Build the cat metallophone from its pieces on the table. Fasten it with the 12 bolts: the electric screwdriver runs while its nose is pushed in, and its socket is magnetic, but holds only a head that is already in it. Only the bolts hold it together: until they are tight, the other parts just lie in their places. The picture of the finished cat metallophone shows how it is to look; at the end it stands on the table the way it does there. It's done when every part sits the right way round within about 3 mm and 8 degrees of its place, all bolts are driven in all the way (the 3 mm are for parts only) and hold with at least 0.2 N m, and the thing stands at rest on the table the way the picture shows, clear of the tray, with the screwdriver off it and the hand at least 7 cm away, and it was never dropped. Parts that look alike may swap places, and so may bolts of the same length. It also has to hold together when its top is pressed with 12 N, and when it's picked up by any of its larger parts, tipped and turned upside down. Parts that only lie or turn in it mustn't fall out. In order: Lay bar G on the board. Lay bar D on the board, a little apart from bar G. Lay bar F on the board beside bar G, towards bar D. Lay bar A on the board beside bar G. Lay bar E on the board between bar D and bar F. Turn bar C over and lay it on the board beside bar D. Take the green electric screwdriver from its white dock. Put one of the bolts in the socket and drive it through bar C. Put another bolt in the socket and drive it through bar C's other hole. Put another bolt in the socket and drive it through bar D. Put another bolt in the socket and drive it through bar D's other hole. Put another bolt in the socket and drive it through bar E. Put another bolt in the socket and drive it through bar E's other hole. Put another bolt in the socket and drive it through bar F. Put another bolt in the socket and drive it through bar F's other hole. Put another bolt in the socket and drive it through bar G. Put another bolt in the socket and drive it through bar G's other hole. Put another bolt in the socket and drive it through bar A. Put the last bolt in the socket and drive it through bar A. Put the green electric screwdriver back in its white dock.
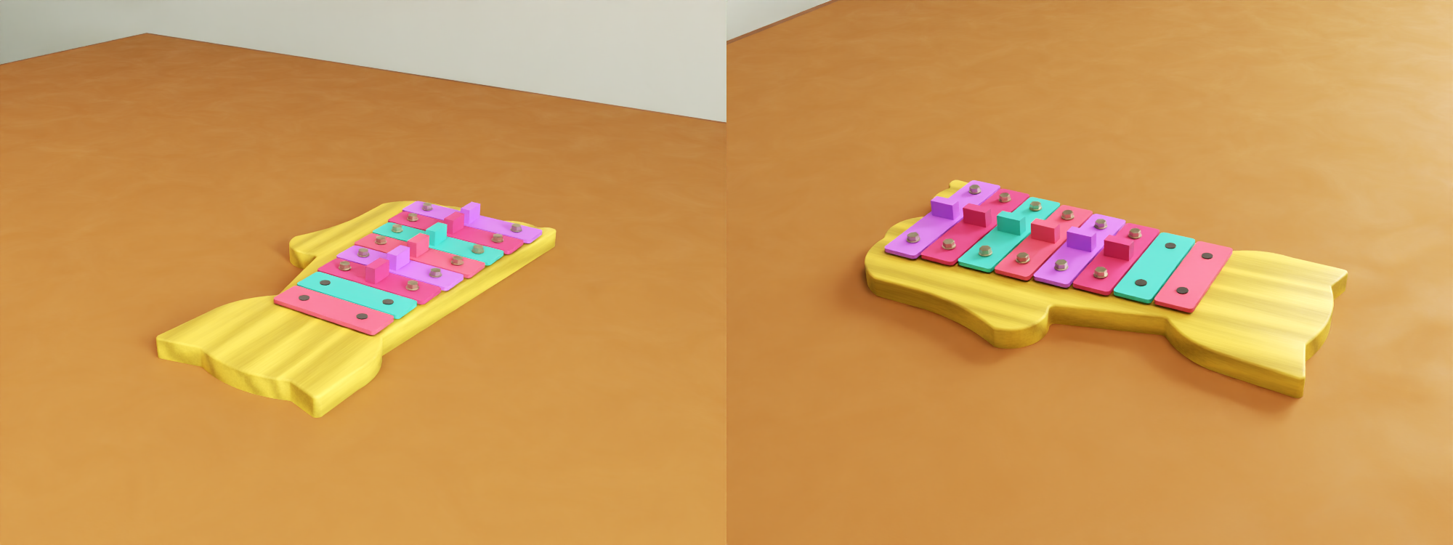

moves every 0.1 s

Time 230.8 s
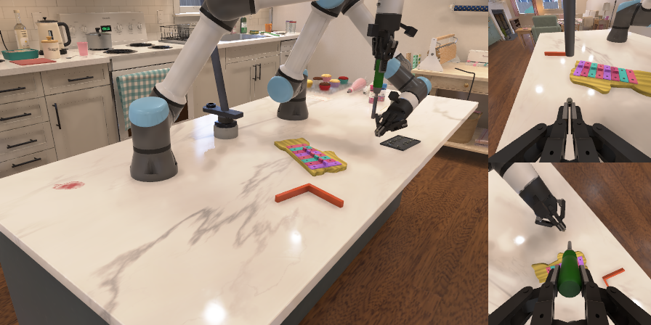C523 R610548559499600500511500401029 L620606567432543440434501575003

R525518519
R513521509
R504518503
R500513500
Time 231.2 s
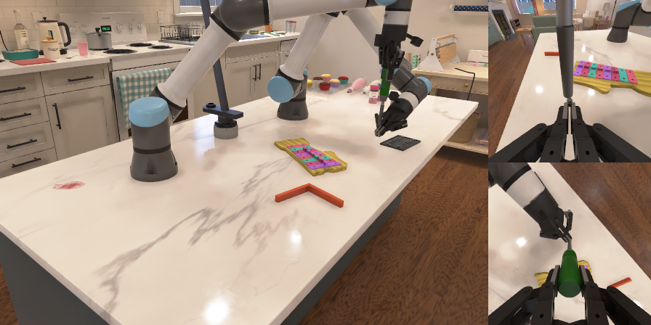C523 R618557566499600500511500401029 L620606567432543440434501575003

R499506500
L500499500
hold
hold
